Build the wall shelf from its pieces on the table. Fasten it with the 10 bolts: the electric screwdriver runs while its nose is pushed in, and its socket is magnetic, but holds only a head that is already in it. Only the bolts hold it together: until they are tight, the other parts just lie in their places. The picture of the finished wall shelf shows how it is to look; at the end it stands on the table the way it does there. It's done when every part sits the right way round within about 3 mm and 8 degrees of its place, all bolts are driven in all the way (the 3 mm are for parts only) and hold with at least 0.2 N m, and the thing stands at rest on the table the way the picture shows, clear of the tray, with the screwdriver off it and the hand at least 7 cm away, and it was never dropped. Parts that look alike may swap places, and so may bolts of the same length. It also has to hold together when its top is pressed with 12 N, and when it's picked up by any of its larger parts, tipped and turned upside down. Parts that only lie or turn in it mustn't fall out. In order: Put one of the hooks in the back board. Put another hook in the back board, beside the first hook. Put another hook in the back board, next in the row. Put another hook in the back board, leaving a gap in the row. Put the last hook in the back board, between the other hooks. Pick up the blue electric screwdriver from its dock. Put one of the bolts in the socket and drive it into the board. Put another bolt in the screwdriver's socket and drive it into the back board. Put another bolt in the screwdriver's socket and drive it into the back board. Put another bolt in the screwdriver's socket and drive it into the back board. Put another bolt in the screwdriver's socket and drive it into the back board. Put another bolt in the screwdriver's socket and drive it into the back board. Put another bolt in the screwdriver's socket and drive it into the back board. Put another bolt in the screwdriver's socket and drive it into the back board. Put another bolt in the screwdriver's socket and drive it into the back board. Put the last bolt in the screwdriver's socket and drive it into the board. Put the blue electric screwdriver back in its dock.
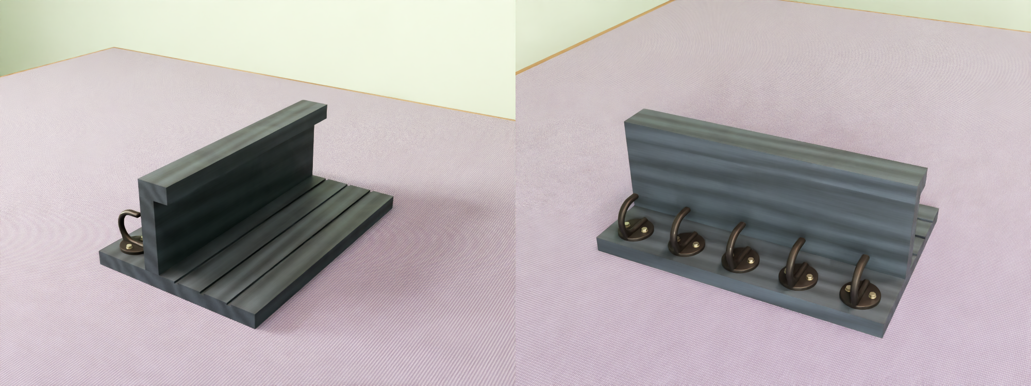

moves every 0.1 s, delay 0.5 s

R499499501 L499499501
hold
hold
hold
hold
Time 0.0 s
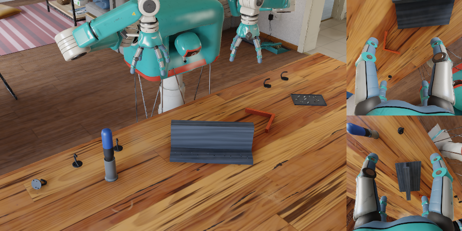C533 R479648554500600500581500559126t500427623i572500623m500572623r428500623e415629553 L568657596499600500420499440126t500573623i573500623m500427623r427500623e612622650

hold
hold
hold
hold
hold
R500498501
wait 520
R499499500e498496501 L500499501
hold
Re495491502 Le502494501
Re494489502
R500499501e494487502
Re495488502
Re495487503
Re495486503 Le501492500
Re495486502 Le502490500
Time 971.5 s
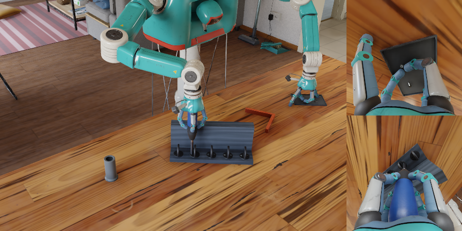C533 R515701538501600499498501600028t500480623i520500622m500521623r478500622e448634562 L651737642501600501455499590004t500509611i581500619m500492611r416500618e643631691

Ri459502466m502457463r540502468 Li495500504r502500502
Ri459502466m502457463r540502468 L499500501i495500504r505500504
Ri459502466m502457463r540502468 Li495500504r505500504
Ri459502466m502457463r540502468 Li495500504
Ri459502466m502457463r540502468 L499499501i494500504
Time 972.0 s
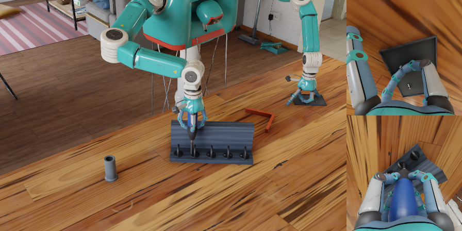C533 R515701538501600499498501600028t500480623i520500622m500521623r478500622e448634562 L651738643501600501456499590000t500505611i596500609m500494611r408500612e643632691

Ri459502466m502457463r540502468 L499497501i494500504r505500503
Ri459502466m502457463r540502468 L500494501
Ri459502466m502457463r540502468 L500493501i495500503m500506495r505500504
Ri459502466m502457463r540502468 L499492501r506500504
Ri459502466m502457463r540502468 L498490500i497500501r506500503
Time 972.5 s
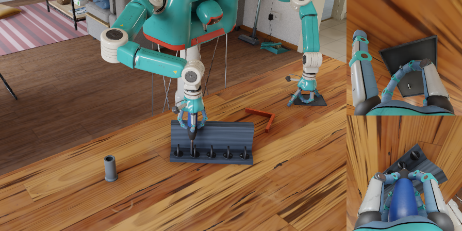C533 R515701538501600499498501600028t500480623i520500622m500521623r478500622e448634562 L651738643501600501455499590000t500505611i589500615m500494611r409500613e643632691

Ri459502466m502457463r540502468 L498489499i497500501r502500501
Ri459502466m502457463r540502468 L499493500i497500501r502500501
Ri459502466m502457463r540502468 Li497500501r503500502
Ri459502466m502457463r540502468 Li498500501r503500502
Ri459502466m502457463r540502468 Lr502500501
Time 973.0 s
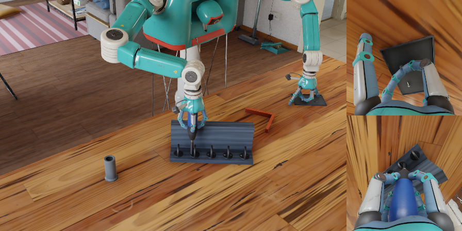C533 R515701538501600499498501600028t500480623i520500622m500521623r478500622e448634562 L651736643500600502455499590000t500505611i582500619m500494611r415500617e644630692

Ri459502466m502457463r540502468
Ri459502466m502457463r540502468 Lr500500499
Ri459502466m502457463r540502468 Lr501500500
Ri459502466m502457463r540502468 Lm500505496
Ri459502466m502457463r540502468 Lt500497498i501500500
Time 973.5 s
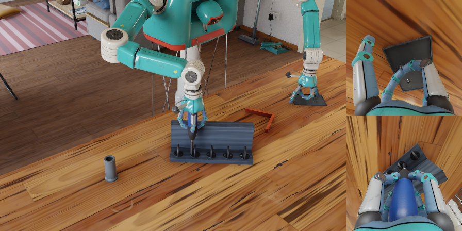C533 R515701538501600499498501600028t500480623i520500622m500521623r478500622e448634562 L651734643500600501455499590000t500505611i578500621m500494611r421500621e645628692

Ri459502466m502457463r540502468 Li503500499m500504497r498500499
Ri459502466m502457463r540502468 Lt500498498i504500498r497500498
Ri459502466m502457463r540502468 Li504500498r496500498
Ri459502466m502457463r540502468 Lr496500498
Ri459502466m502457463r540502468 Li503500498r496500498
Ri459502466m502457463r540502468 Lt500498499i503500498m500503498
Ri459502466m502457463r540502468 Lr498500499
Ri459502466m502457463r540502468 Lr498500499
